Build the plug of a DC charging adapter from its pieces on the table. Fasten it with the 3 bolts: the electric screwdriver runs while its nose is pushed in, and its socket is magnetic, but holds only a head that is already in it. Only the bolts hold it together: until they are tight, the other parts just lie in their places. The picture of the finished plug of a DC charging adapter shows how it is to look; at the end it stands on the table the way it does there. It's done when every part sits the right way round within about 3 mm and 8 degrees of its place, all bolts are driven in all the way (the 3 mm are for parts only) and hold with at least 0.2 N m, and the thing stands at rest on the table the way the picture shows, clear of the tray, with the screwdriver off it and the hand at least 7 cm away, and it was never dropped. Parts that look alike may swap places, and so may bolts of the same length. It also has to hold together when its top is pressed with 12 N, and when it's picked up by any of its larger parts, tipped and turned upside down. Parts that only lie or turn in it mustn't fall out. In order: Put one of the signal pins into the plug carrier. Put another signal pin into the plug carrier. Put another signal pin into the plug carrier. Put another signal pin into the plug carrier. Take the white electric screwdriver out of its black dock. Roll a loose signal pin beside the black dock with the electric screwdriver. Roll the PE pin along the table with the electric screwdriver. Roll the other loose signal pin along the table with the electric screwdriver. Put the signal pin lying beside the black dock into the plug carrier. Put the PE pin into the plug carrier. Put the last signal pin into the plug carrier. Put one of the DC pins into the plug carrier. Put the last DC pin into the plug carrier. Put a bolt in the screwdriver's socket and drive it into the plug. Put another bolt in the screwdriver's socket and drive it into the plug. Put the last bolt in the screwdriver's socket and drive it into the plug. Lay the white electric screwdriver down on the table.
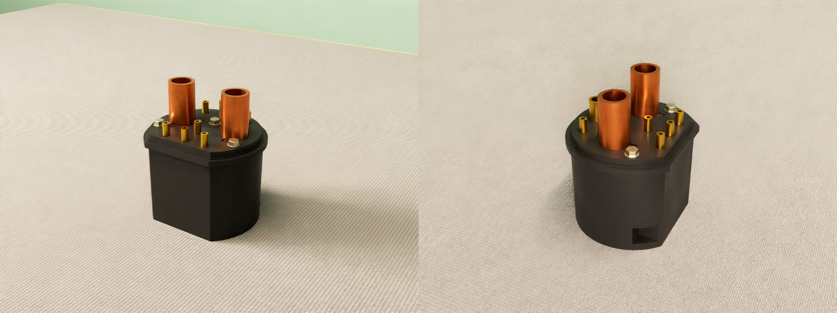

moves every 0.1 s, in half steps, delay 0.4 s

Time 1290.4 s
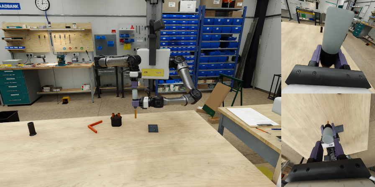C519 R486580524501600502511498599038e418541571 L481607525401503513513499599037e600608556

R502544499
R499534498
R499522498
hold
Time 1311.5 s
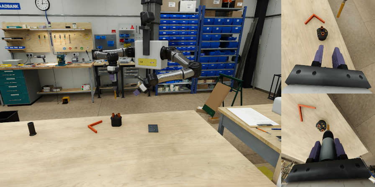C519 R441578579501600501544499590037e393531647 L487601554432569524531498595028e597553556

L552578473491494464500
L552580473493492463500
L552582473493492463500
L551582472493492463500
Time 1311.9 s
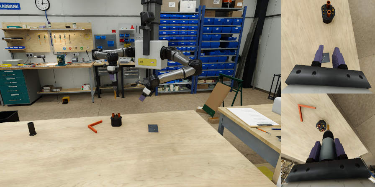C519 R441578579501600501544499590037e393531647 L498612548452586515525498597028e598549556

L551582472493494463500
L551582472493494463500e459522496
L550582474493492463500
L545574475495492466500
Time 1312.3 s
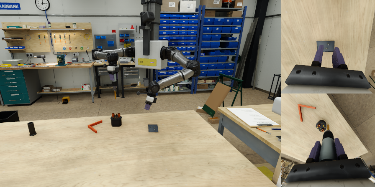C519 R441578579501600501544499590037e393531647 L510629542477597507519497598028e594552555

L540564478497494470500
L530546483497496479500
L517526490498498488500
L509510495
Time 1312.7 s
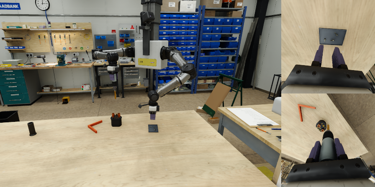C519 R441578579501600501544499590037e393531647 L521647536504600502513498599028e585558555

L502502499
hold
hold
hold
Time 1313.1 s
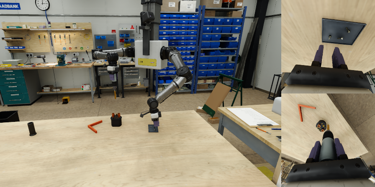C519 R441578579501600501544499590037e393531647 L527658533520598500509498600028e579563555

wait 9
L500502500500500500488
L500508500500502500500
L500516500499504498500
L500526500499506498500
L500534500500508500500
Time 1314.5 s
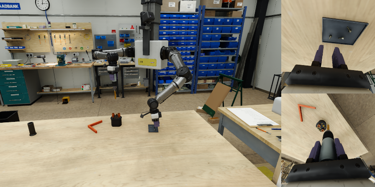C519 R441578579501600501544499590037e393531647 L527658532521598500509498600028e579563555

L503530501
L503522501
L500512500
hold
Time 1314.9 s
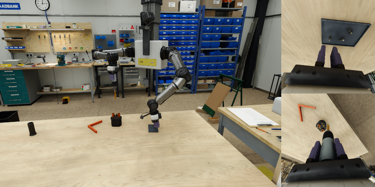C519 R441578579501600501544499590037e393531647 L527661533522598499512498599016e577565556

hold
hold
hold
hold
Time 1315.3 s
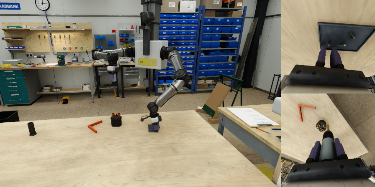C519 R441578579501600501544499590037e393531647 L528666533521598499514498599016e575568557

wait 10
L499500498500500500497
L499502498
L500506500500500500507
L500508500
L499508498
L499506498
L499504498
hold
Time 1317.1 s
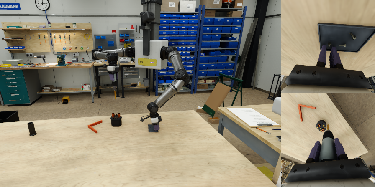C519 R441578579501600501544499590037e393531647 L528667533521598499514498599013e575569557

hold
hold
hold
hold
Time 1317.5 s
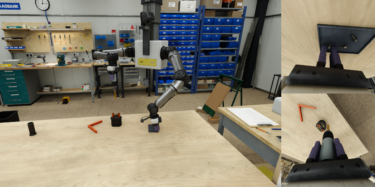C519 R441578579501600501544499590037e393531647 L528668533521598499514498599013e574570558

hold
hold
hold
hold
hold
L500500500500500500487
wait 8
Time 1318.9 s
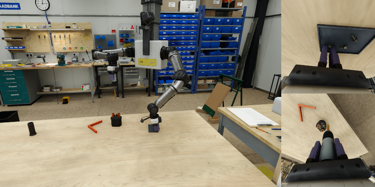C519 R441578579501600501544499590037e393531647 L528669533521598499514498599005e574570558

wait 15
L499494498
L499482498
L496466500500500504500
L489450504500500509500
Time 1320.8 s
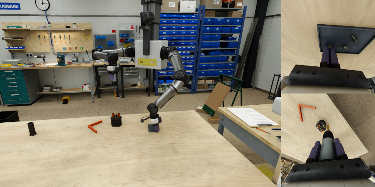C519 R441578579501600501544499590037e393531647 L528669533521598499514498599003e574570558

L477446508503498517500
L463458512506498527500
L454472516505498534500e527486499
L448476518504496537500
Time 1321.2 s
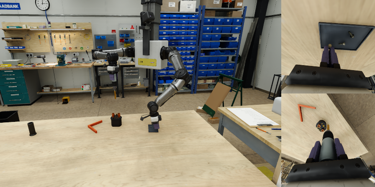C519 R441578579501600501544499590037e393531647 L527663533519598499514499599003e576567557

L448476518505496538500
L450480517505498538500
R503498498500502500500 L452484517504498537500
R511498491500504500500 L452486517504496537500
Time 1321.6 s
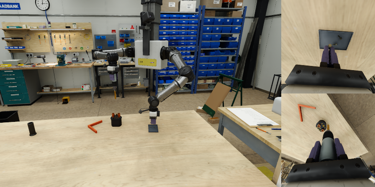C519 R441578579501600501544499590037e393531647 L519655536499600502513498599003e583563556

R525496479500508500500 L451486518503498537500
R542496465500514500500 L452490517503498537500
R559498453500520500500 L453494515503498537500
R567500449501524502500 L456496515505498538500
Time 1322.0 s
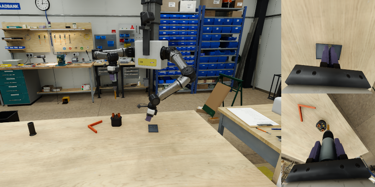C519 R441578579501600501545499589037e393531647 L508651540472596505511498599003e588564557

R569506448499524503500 L454498516504500537500
R567520449498524501500e567508447 L452502517503500537500
R564536451500524500500 L451506518503500537500e496554530
R559546453500522500500 L454506521503500537500
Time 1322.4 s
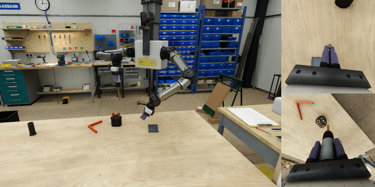C519 R451578571501600501556498583037e400532638 L498649544446584507511498599003e590568559

R554548456498520501500 L456504515503498537500
R548552462500518500500 L459512516504498537500
R541538470500514500500 L465508515501498531500
R528524480500508500500 L474504510501500522500
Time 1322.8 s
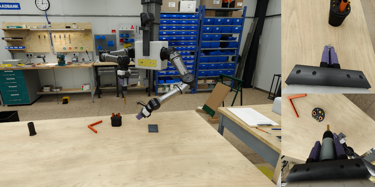C519 R465584560501600502570498572037e414534626 L488649548425566510511498599003e590578564

R516512487500506500500 L483500503501500513500
L493500499499500507500
hold
hold
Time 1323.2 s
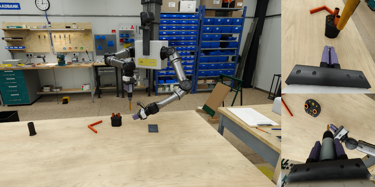C519 R475594552501600502578498563037e427539619 L480651551411545510511498599003e588595577

hold
hold
hold
hold
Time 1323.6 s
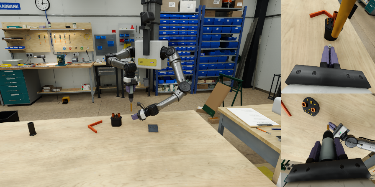C519 R476595551501600502579498561037e430541618 L478652552409541511511499599003e586599581

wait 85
R500498500
R502506499
R503518498
R505524497
R503524498
R502518499
R500512500
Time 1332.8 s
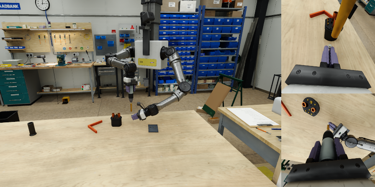C519 R476596551501600502579498561037e430541618 L478652551409541511511499599003e586599581

R499504498 L500498500
hold
hold
hold
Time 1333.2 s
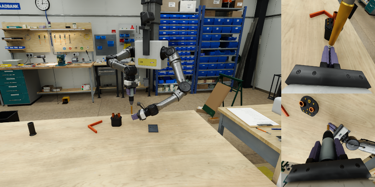C519 R477601551501600502579498561037e432544618 L478652551409541511511499599003e586599581

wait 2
R500498500
R500502500
R500504500
hold
R499500498
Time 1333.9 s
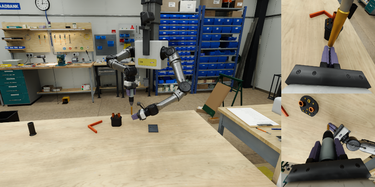C519 R477602551501600502579498561037e432545618 L478651552409541511511499599003e587599581

hold
hold
hold
hold
hold
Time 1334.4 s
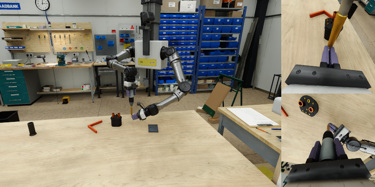C519 R477603551501600502579498561037e432545618 L478652552410541511511499599003e586599581

R500498500500498500500
R500498500500494500500
R500500500500490500500
R500500500500486500500
R500500500500480500500
R499500498500478500500
R499500498500476500500
R500500500500476500500
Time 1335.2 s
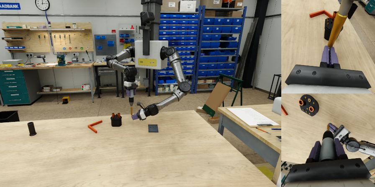C519 R477603551501600502576498565037e432545618 L478652552410541511511499599003e586599580

R500500500498476501500
R500500500500476500500
R500498500500478500500
R502498499500482500500
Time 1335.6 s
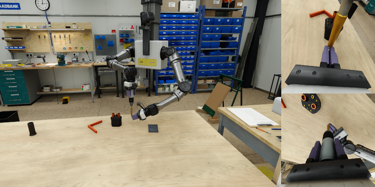C519 R477603551500600502565498576037e432545618 L478652552410541511511499599003e586599580

R502498499500486500500
hold
R500496500499498498500
hold
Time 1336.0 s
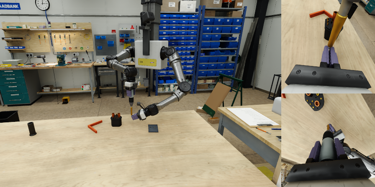C519 R477604551499600502551499586037e432545618 L478651552410541511511499599003e586599580

hold
hold
hold
L499502498500500500514
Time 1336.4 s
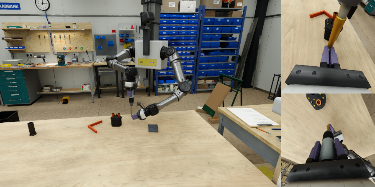C519 R477604551499600502545499589037e432545618 L478651552409541511511499599003e587599581

R499498498 L499502498500500500509
hold
R499500498
L498500501
hold
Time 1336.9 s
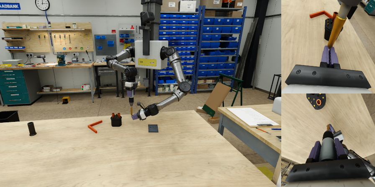C519 R477604551499600501545499589037e432546618 L478651551409541511511499599003e587599581

hold
hold
hold
hold
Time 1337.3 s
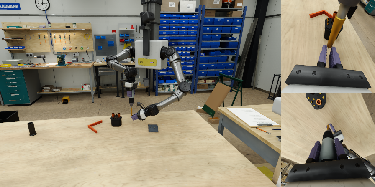C519 R477604551500600501545499589037e432546618 L478652552409541511511499599012e586599581

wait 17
R500490500
R499480498e499482498
R487468498
R472462499500498500500 L499500498500500500520
R445468503500496500500 L494496501501500502500
R421484505500496500500 L484486504500500504500
R405494507500496500500 L465474508501500511500
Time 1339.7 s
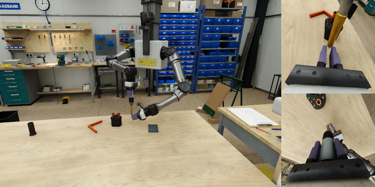C519 R477603551500600502545499589037e432544618 L478652552409541511511499599012e586599581

R401496507500494500500 L444458515501502518500
R400494505501494502500e449490528 L428460519501504522500
R402496505501494502500 L419470523502504524500e437538526
R413498505 L431484520503502521500
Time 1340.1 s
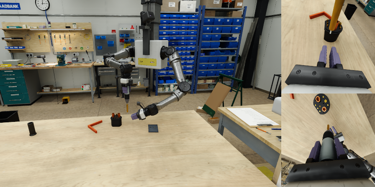C519 R466597552500600501543499590037e424541621 L477650552409540511511498599012e585599581

R429504505500496500500 L450492514503500517500
R456518504 L477502508
R485520502 L495498503
R499516498 L501498497
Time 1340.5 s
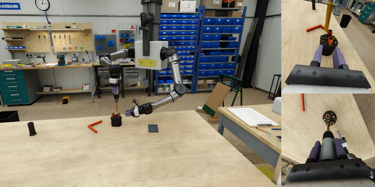C519 R445597553499600502539498592037e413540628 L463643556404525513514499599032e576605584

hold
hold
hold
hold
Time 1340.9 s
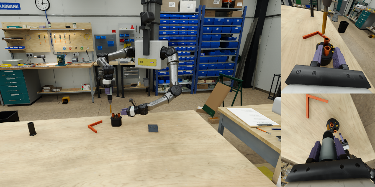C519 R435600554499600502538498593037e409541631 L456642558403518514514499599032e569608589

hold
hold
hold
hold
hold
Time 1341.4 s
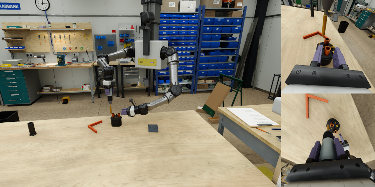C519 R435601554499600502538498593037e409542631 L456642558403518514514499599032e569608589

hold
hold
hold
hold
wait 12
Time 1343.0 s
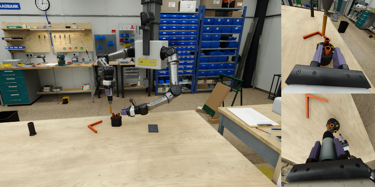C519 R435601554499600502538498593037e409542631 L456642558403518514514499599032e569608589

L494502501
L485504502
L474506503
L469506501
L470506503
L476506502
L487504501
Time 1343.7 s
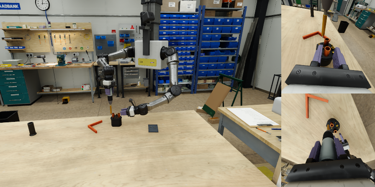C519 R435601554499600502538498593037e409542631 L455642558403518514514499599032e568608589

hold
hold
L500500500501502502468
hold
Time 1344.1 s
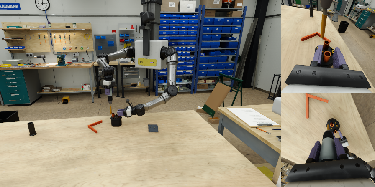C519 R435601554499600502538498593037e409542631 L449644559403518514514499599032e561608590

L500500500500500500500
hold
hold
hold
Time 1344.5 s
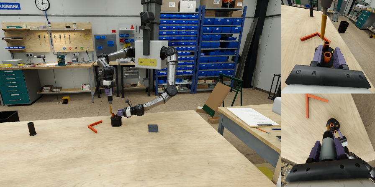C519 R435601554499600502538498593037e409542631 L448644559403518514514498599032e560608590

hold
hold
hold
hold
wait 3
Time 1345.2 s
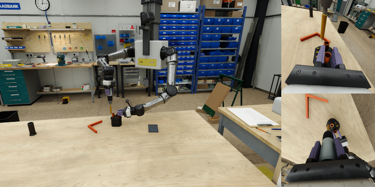C519 R435601554499600502538498593037e409542631 L448644559403517514514498599020e560608590

hold
hold
hold
hold
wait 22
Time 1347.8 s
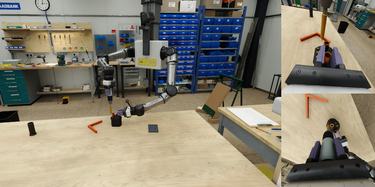C519 R435601554499600502538498593037e409542631 L448644559403517514514498599020e560608590

hold
hold
hold
hold
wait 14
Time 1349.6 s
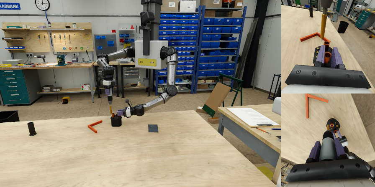C519 R435601554499600502538498593037e409542631 L448644559403517514514498599020e560608590

hold
hold
hold
hold
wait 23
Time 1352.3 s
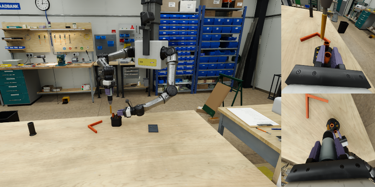C519 R435601554499600502538498593037e409542631 L448644559403517514514498599020e560608590

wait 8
R500498500
R503506501
R504516503
R504520503
R503520501
R502516499
R502512499497500499500
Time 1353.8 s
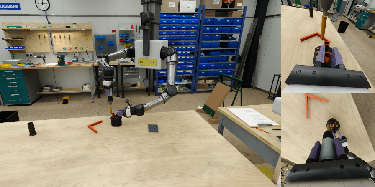C519 R435602554499600502538498593037e409542631 L448644559403518514514498599020e560608590

R500506500
R498502501500500500500
R500498500
hold
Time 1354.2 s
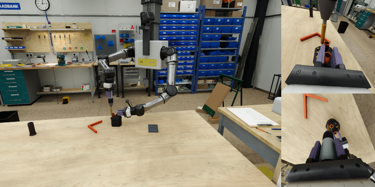C519 R436607555499600502538499593037e410545631 L448644559403517514514498599020e560608590

hold
hold
hold
R502498499
hold
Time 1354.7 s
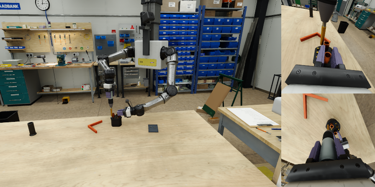C519 R436608555499600501538499593037e410546631 L448644559403517514514498599020e560608590

hold
hold
hold
hold
hold
hold
R500496500
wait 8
R499500498
R500502500
R500502500
R500500500
R500500500
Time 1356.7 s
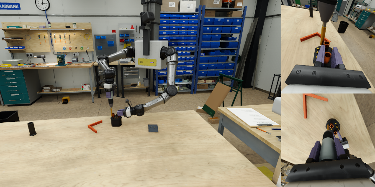C519 R436607555499600501538499593037e410546631 L448644559403517514514498599020e560608590

hold
hold
hold
hold
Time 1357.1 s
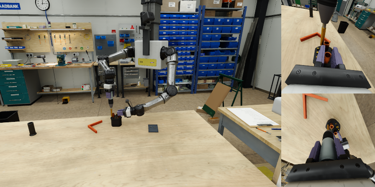C519 R436608555499600501538499593037e410546631 L448644559403517514514498599020e560608590

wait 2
R499498498
R499504498
R502510499
R502512499
R500510500
R500516500
